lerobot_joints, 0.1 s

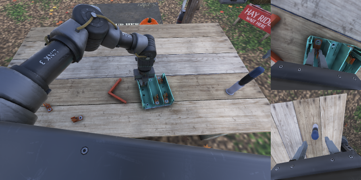R joints 118 47 -134 69 -76 25 1, 561 -539 279, 0 0 -100, -96 -29 0, 60. L joints 87 -6 -125 70 -56 8 7, 538 11 42, 1 -1 -100, 29 -96 1, 13. Torso joints 763. Base. Head 7 60. Camera 116 8 682, 49 6 -87, 12 -99 0
{"right_j1.pos": 117.6, "right_j2.pos": 47.5, "right_j3.pos": -133.6, "right_j4.pos": 68.6, "right_j5.pos": -75.7, "right_j6.pos": 25.2, "right_j7.pos": 0.6, "right_grip.pos": 54, "left_j1.pos": 86.8, "left_j2.pos": -6.3, "left_j3.pos": -124.8, "left_j4.pos": 70.0, "left_j5.pos": -55.9, "left_j6.pos": 7.7, "left_j7.pos": 6.8, "left_grip.pos": 12, "t1.pos": 762.9, "forward.pos": 0.0, "left.pos": 0.0, "turn_left.pos": 0.0, "pan.pos": 7.0, "tilt.pos": 60.1}

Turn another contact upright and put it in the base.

{"right_j1.pos": 117.6, "right_j2.pos": 47.5, "right_j3.pos": -133.6, "right_j4.pos": 68.6, "right_j5.pos": -75.7, "right_j6.pos": 25.2, "right_j7.pos": 0.6, "right_grip.pos": 54, "left_j1.pos": 86.3, "left_j2.pos": -6.5, "left_j3.pos": -125.1, "left_j4.pos": 69.4, "left_j5.pos": -55.7, "left_j6.pos": 7.6, "left_j7.pos": 6.5, "left_grip.pos": 3, "t1.pos": 762.9, "forward.pos": 0.0, "left.pos": 0.0, "turn_left.pos": 0.0, "pan.pos": 7.0, "tilt.pos": 60.1}
